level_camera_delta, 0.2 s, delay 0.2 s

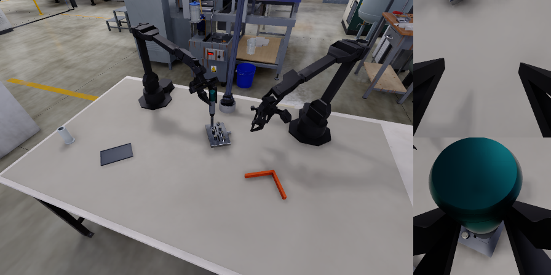R 17 547 781, 43 72 -54, -79 1 -61, 31. L 211 625 698, -30 95 10, 34 1 94, 66. Camera 738, -1 71 71, 100 2 0

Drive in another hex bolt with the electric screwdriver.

R501489498499501499495
